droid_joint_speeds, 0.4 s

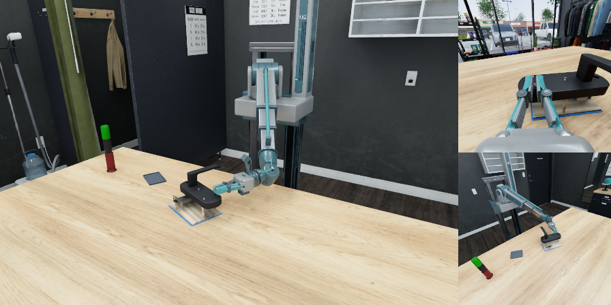R joints -28 61 103 97 -109 -60 -56, 762 173 858, 90 -44 0, -44 -90 0, 6. Torso joints 690. Base. Camera 1584 741 1378, -79 -50 -35, -53 85 -2

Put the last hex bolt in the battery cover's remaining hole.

[0.00, -0.01, 0.002, 0.002, -0.01, 0.00, 0.02, 1.00, 0.000, 0.000, 0.000, 0.000]
